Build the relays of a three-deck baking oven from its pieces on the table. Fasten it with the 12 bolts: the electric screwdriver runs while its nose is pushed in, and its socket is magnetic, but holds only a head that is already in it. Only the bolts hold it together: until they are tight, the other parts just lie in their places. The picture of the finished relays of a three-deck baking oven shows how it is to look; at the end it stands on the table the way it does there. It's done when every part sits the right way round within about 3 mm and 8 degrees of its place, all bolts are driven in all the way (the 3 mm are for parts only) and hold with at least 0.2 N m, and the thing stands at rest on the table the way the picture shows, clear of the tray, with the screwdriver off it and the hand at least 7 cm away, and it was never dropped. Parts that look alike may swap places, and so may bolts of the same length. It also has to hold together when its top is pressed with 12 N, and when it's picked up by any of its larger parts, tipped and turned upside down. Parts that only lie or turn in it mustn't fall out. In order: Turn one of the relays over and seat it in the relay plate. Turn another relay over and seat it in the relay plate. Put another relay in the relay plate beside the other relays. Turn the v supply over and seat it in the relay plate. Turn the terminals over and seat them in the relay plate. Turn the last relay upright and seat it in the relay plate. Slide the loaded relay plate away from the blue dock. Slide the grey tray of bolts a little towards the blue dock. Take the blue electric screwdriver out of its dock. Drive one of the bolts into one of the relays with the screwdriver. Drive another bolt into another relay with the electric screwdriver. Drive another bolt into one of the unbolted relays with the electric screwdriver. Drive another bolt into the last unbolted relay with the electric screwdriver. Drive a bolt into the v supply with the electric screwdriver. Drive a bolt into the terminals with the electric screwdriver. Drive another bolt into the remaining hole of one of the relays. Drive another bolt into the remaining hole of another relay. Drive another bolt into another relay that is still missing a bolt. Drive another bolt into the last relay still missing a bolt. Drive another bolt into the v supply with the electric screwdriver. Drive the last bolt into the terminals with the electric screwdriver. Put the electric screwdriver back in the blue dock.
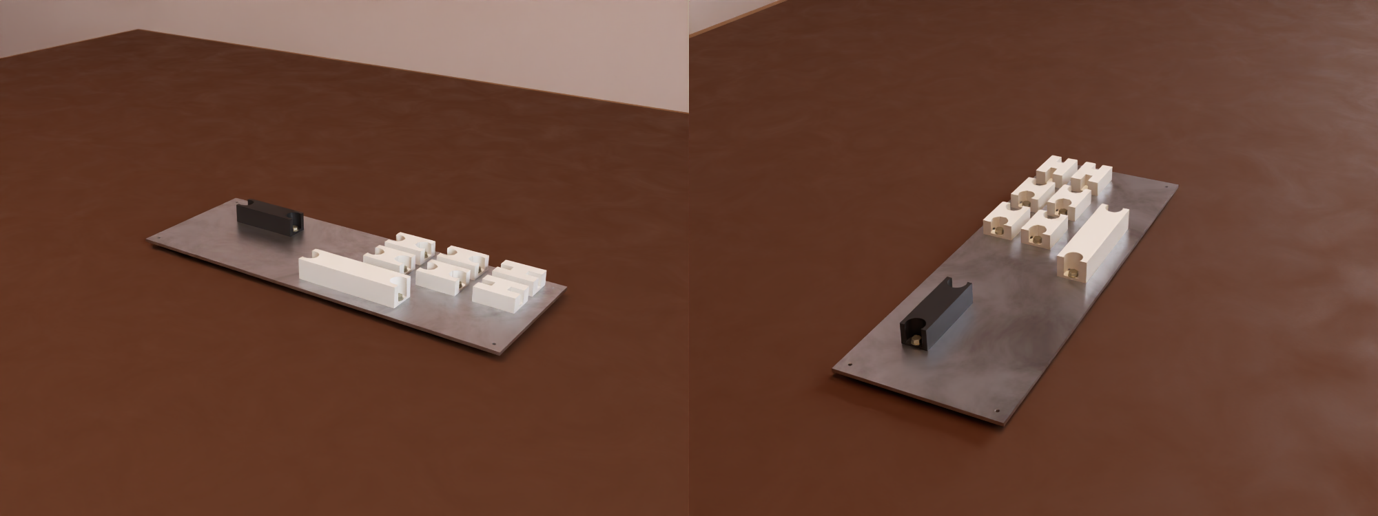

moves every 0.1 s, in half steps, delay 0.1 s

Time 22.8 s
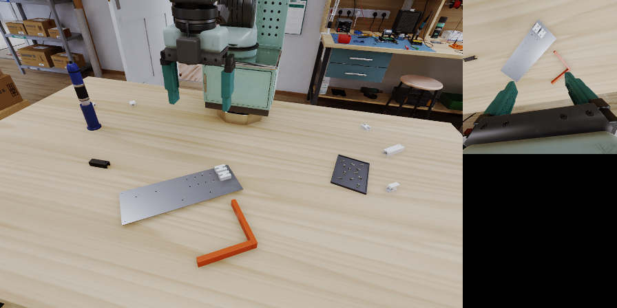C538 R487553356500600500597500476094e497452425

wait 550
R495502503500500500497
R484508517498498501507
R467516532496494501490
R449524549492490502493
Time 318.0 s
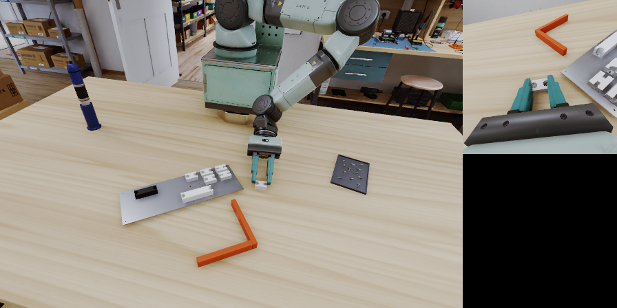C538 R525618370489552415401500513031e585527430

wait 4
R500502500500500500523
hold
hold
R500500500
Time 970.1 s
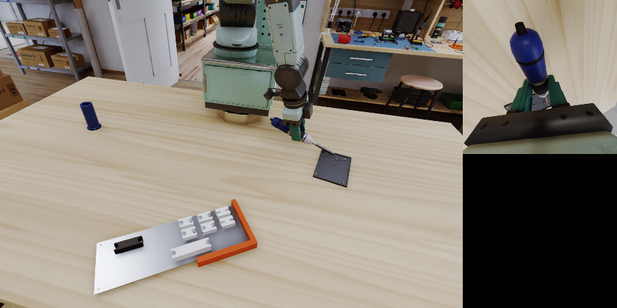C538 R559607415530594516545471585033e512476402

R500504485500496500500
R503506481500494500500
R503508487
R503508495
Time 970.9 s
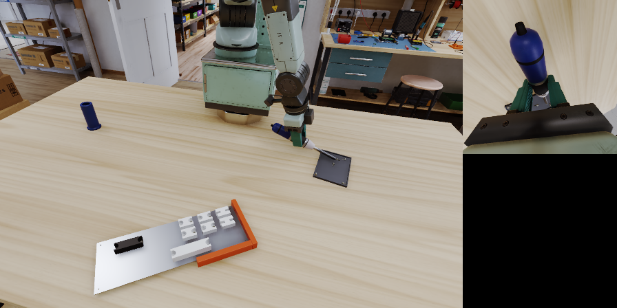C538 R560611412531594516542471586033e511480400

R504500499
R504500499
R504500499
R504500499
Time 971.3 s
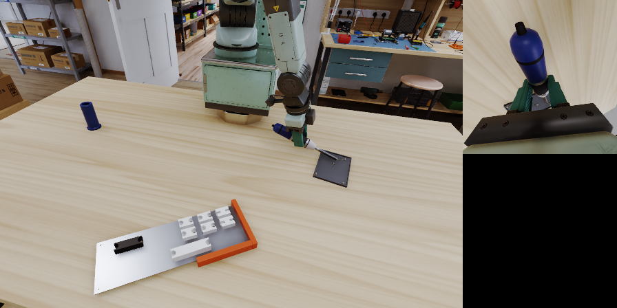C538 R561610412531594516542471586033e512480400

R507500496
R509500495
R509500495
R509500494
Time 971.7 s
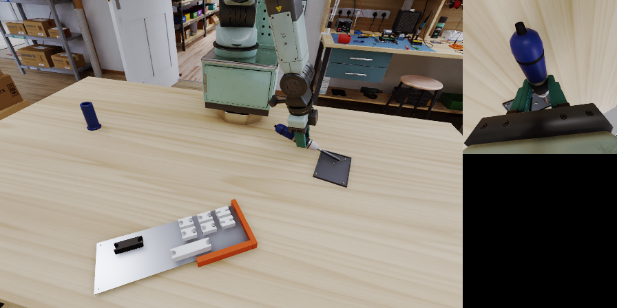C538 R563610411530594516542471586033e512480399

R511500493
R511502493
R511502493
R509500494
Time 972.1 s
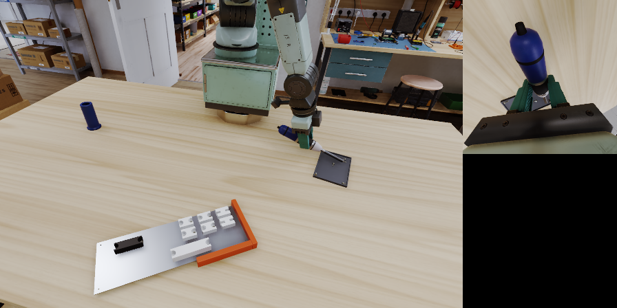C538 R565611409531594516542471586033e513481399

R509500494
R509500494501498504500
R504500491501496504500
R498500486501490502500
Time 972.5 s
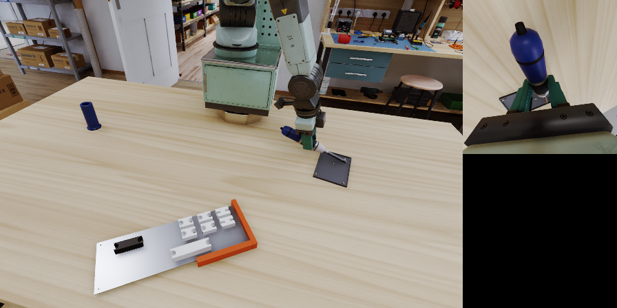C538 R567610408530594517541471586033e513482398

R496502478501484502500
R495502472501478502500e454536481
R492500471501476502500
R494500471501476502500
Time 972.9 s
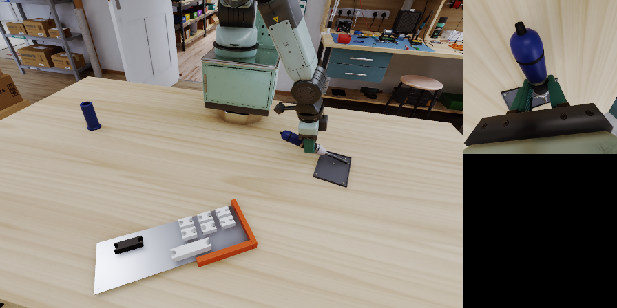C538 R566610403528594521529471591033e505487396

R496500470501476502500
R496502470501476502500
R499502471499476502500
R501502473499476502500
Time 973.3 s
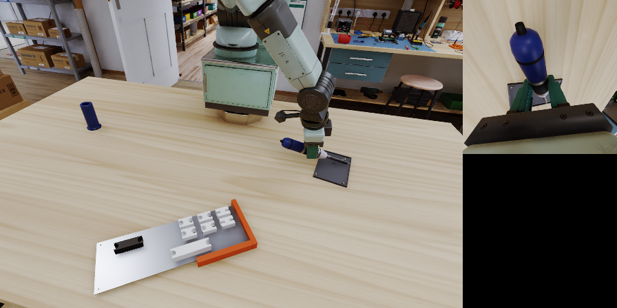C538 R565611397523593527511470595033e498495393

R502502475499476502500
R503502474499476502500
R505500474499476504500
R506502476499476504500
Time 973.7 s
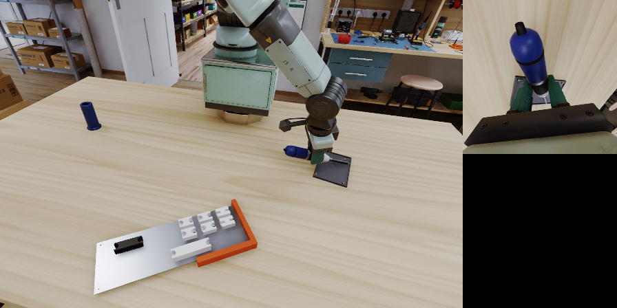C538 R566611391518593531492470595033e497500391

R508502477499476502500
R510502477499476502500
R512500476497474505500
R513500478497474503500
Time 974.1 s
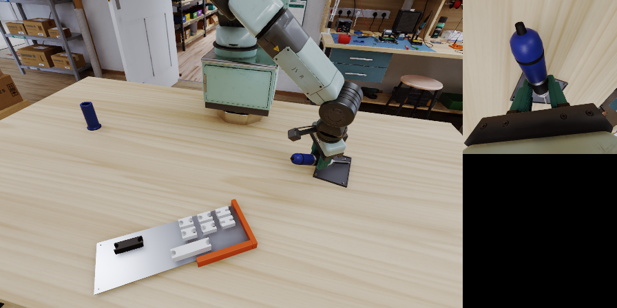C538 R568611386512593534474470592033e500505389

R513502480499476502500
R513502480499476502500
R518500481497474503500
R518500481497476503500
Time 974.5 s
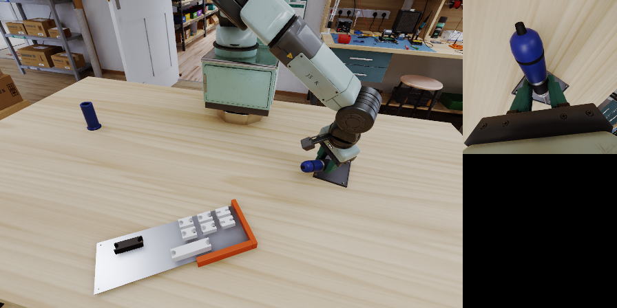C538 R571611381505593536457470585033e505510388

R521502484499476502500
R518502489499478502500
R515500496497486503500
R511500503497494503500
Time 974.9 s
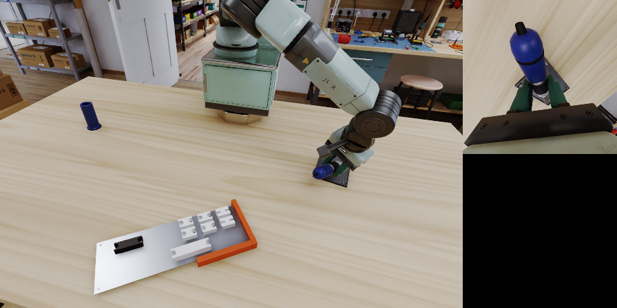C538 R575611378499593536443470576033e512513388

R508500506
R506502507
R505502505
R505502503
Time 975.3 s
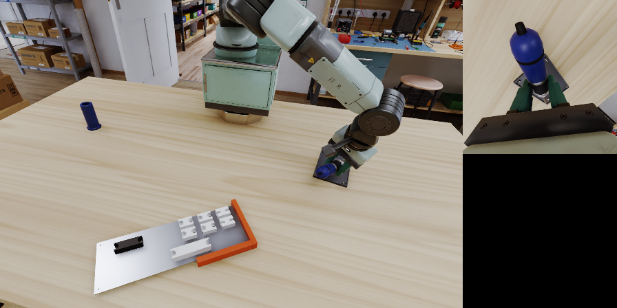C538 R577611380498593536441470575033e515513388

R504500501
R504502501
R504502501496502501500
R502500501
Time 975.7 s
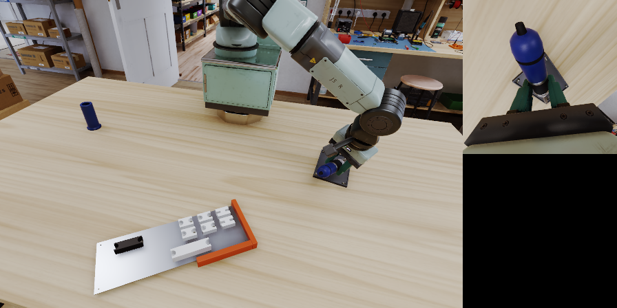C538 R578611381498593536441470575033e515513388

R502500501
R505502503
R505502505
R505502505
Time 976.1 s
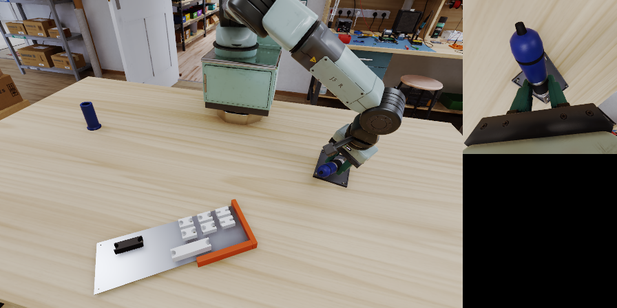C538 R578611381498593536441470575033e515513388

R508500506
hold
hold
R507502504
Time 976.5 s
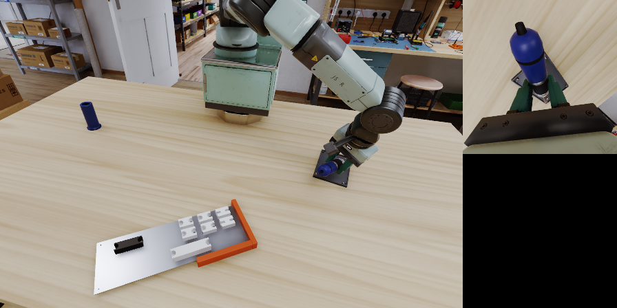C538 R578610381498594535441470575033e516512388

hold
R506502507
hold
R504498501
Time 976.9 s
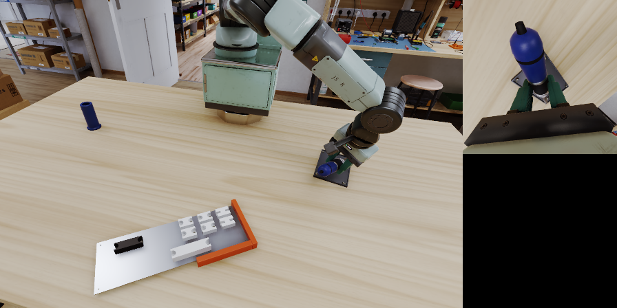C538 R578611382497594535441470575033e516513388

R499490496
R496478493496502501500
R498464499488504509500
R502458508482504517500e523446515
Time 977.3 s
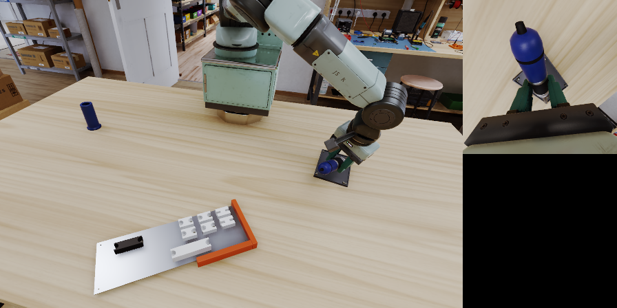C538 R578608381496594533442471577033e516510389

R506456513477504521500
R509458516475504523500
R511460518476504525500
R513460519474504526500
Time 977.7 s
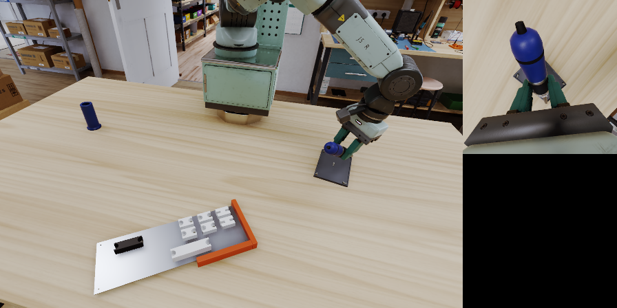C538 R579599384481597515449477583033e523498393

R516464521474504526500
R518466522476502527500
R520468521476500527500
R519472518479500522500
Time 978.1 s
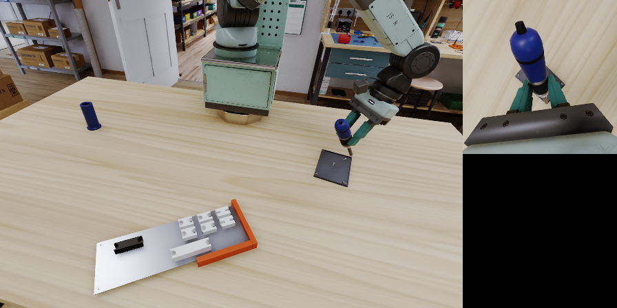C538 R583591388463593498455484588033e538489401

R513482509489500513500
hold
hold
hold
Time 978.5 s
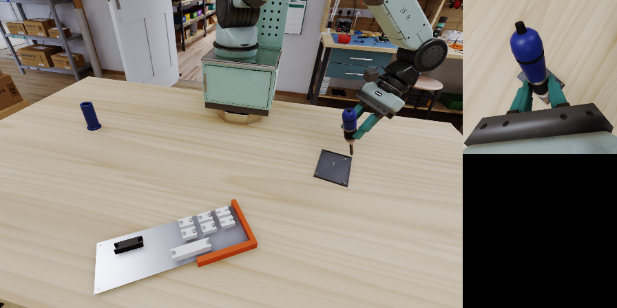C538 R585589390455589491456487589033e547487406

hold
R501498502498500501500
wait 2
R502496501499500502500
R513488509489500513500
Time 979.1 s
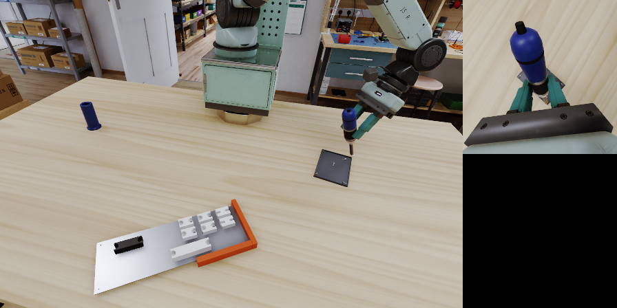C538 R585589390455589490456488589033e547487406

R522478519481500524500
R529476523476500527500
R528480521476500527500
R531482523477498529500
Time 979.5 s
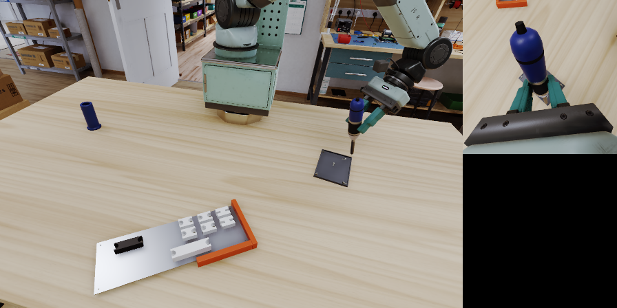C538 R589585394443580480458493590033e558488412

R531484523479498530500
R531488523481498528500
R526492518481498524500
R520494513486498518500
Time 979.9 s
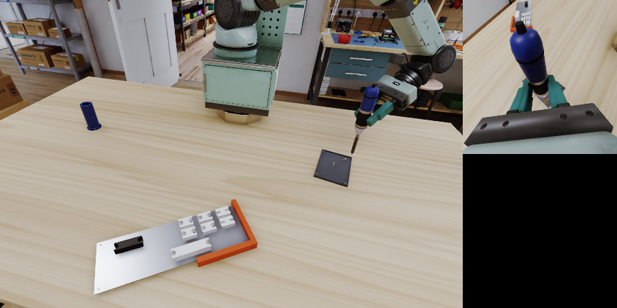C538 R595582398428562468458498591033e573496422

R512496507491498513500
R507498504
R502498501
hold
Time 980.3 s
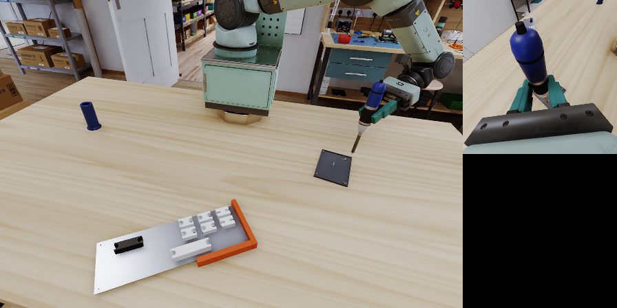C538 R599581401423552463457501590033e579502427

hold
hold
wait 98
R485498498
R463498493
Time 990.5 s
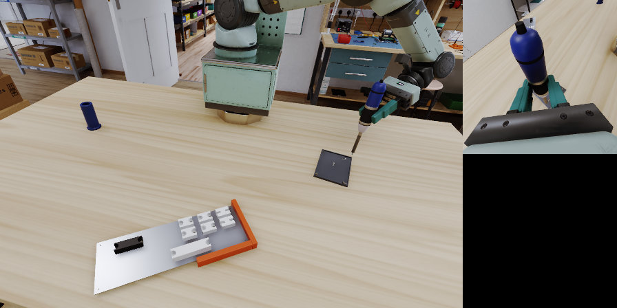C538 R599581401423552463457501590033e578502427

R437496488501502502500
R417494483501504502500
R406494482501506502500
R400494481
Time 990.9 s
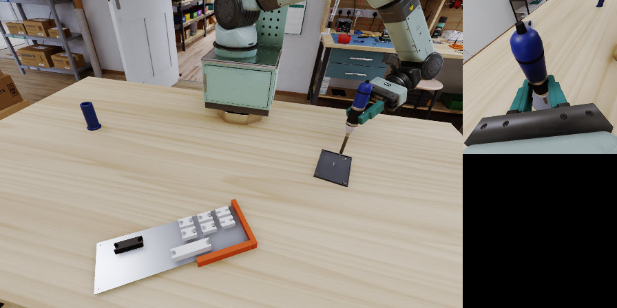C538 R586581398422551463458500591033e572495423

R402494483500504500500
R400496481500504500500
R399496477501504502500
R402494474501504502500
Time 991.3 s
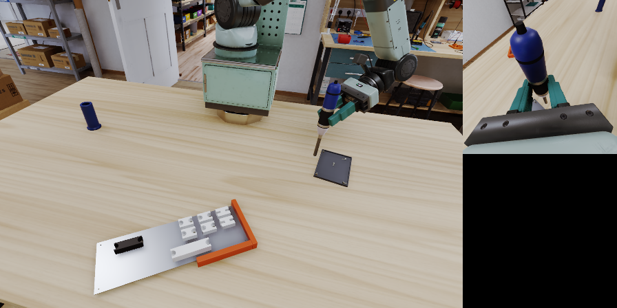C538 R564580394421552466460501592033e560485417

R404494468498506501500
R407496461e444480476
R407496454501504502500
R412496451501504502500
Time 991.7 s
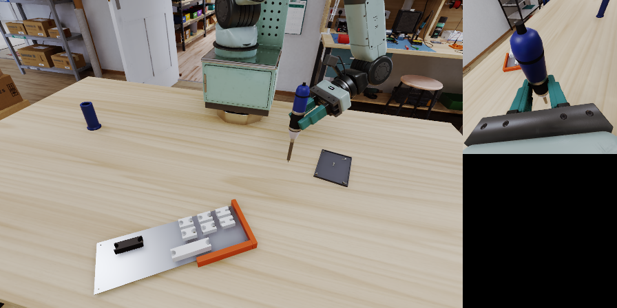C538 R545579388420551468463501593033e549479412

R417496446500504500500
R416494440500504500500
R419494437
R423496436499504502500
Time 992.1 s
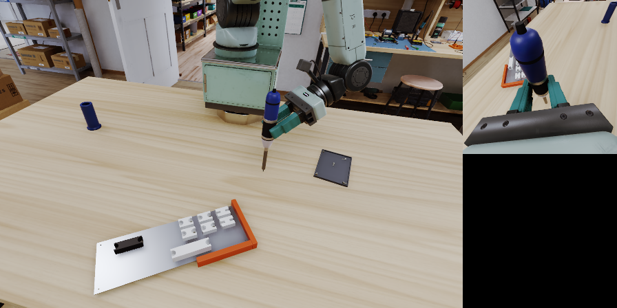C538 R523579374419551471466500594033e537476408

R424496431
R428496430500502500500
R429496428500502500500
R427496428498504501500
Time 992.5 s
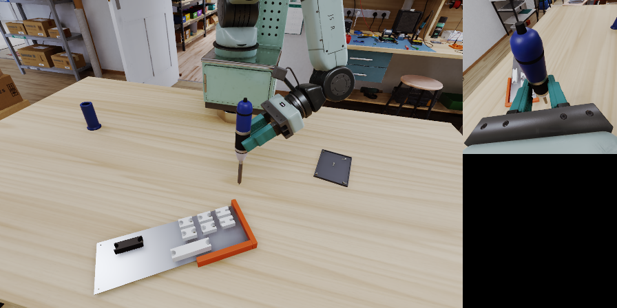C538 R507578360418551473469500595033e527477404

R429496428498504501500e455518479
R433496429
R445506442501502502500
R462518460
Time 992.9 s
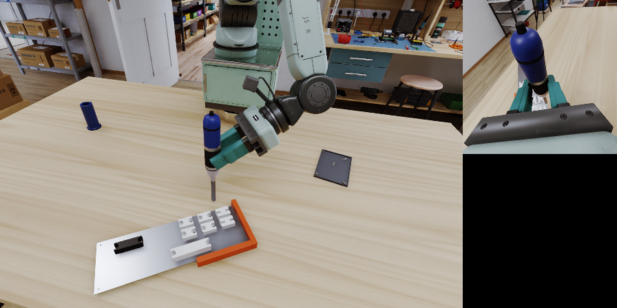C538 R491578344417551475471500596033e518481400

R485518481498500501500
R494508493
hold
hold
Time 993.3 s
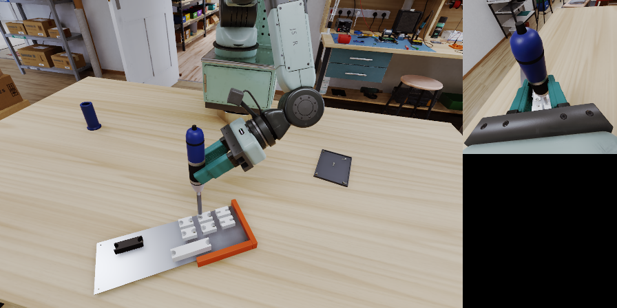C538 R485581339417550476472501596033e516485397

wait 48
R500500500
R501504502
R501508502
R500508500
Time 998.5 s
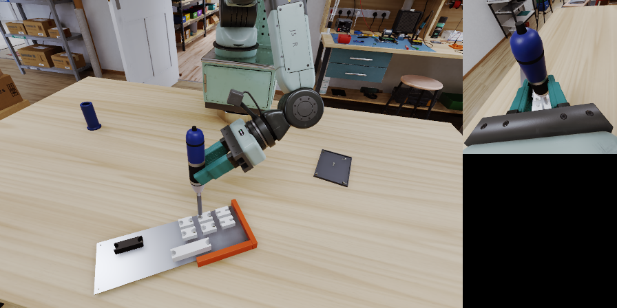C538 R486582339417550476472501596033e516486397

R500508500
R500510500
R500508500
R500506500
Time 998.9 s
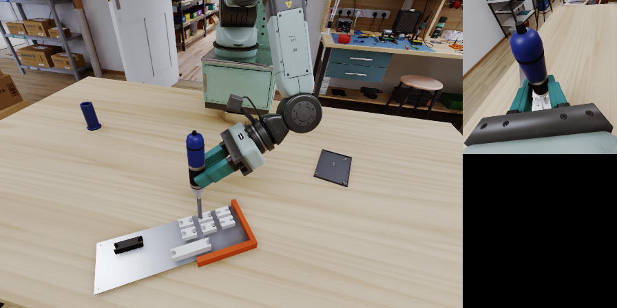C538 R485584339417550476472501596033e516487396

R500504500
R500504500
R500506500
R502506501
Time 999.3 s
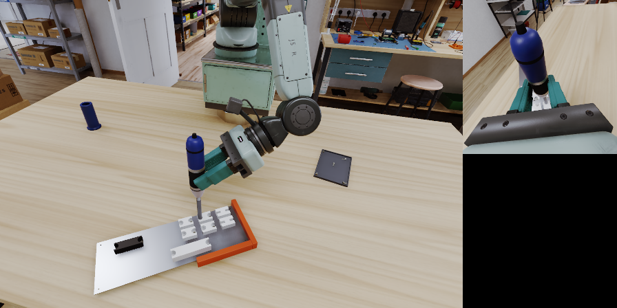C538 R485585339417550476472501596033e516488395

hold
R500500500
R500500500
hold
hold
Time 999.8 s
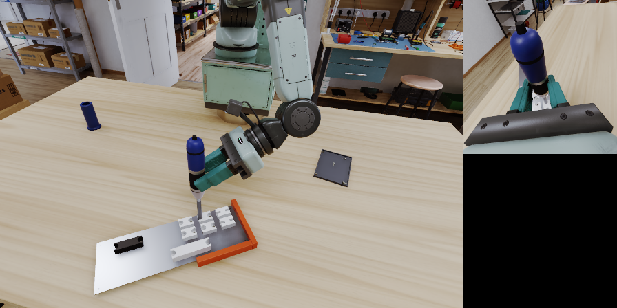C538 R485586339417550476472501596033e516489395

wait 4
R500502500
R500504500
R500506500
R500508500
hold
R500508500
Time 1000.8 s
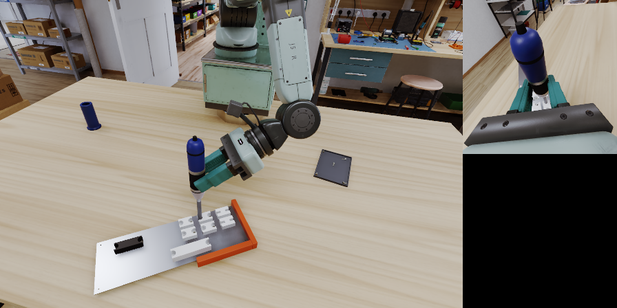C538 R485587339417550476472501596033e517490395

hold
hold
hold
hold
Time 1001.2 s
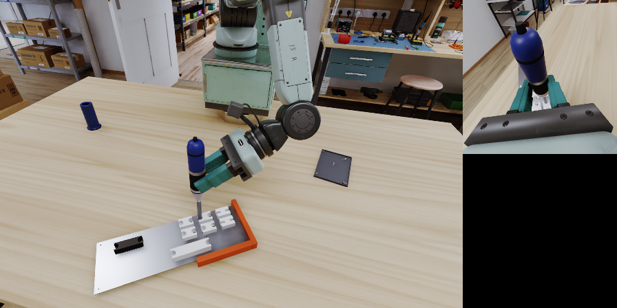C538 R485587339417550476472500596033e517490395

R500506500
hold
R500506500
hold
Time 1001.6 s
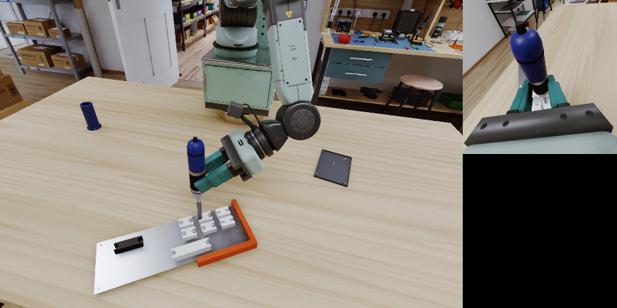C538 R485587339417550476472500596033e517490395

R500506500
R500508500
hold
hold
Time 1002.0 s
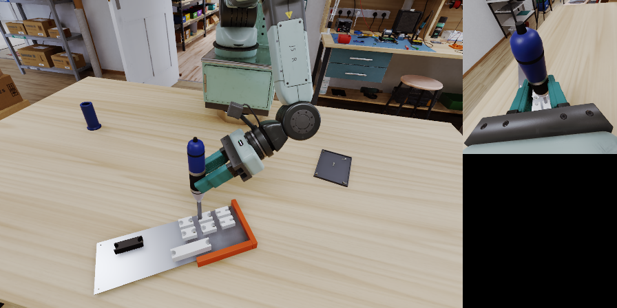C538 R485588339417550476472500596033e517490395

hold
hold
hold
hold
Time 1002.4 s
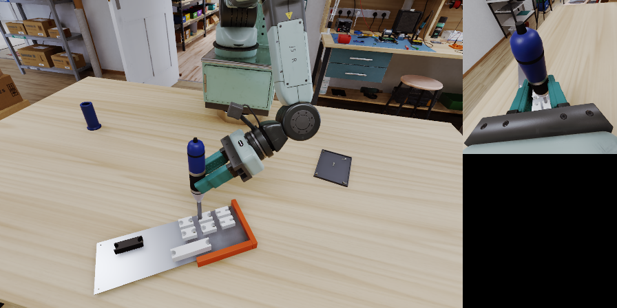C538 R485588339417550476472500596033e517491395

hold
R500506500
hold
R500506500
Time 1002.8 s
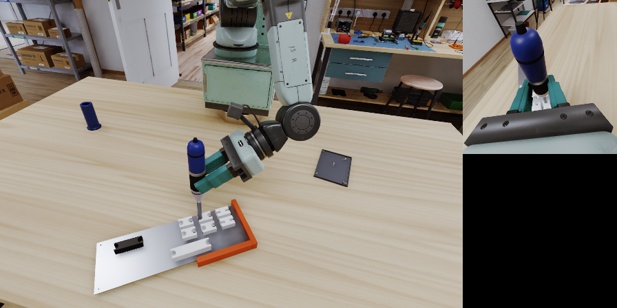C538 R485588339417550476472500596033e517491395

hold
R500508500
hold
hold
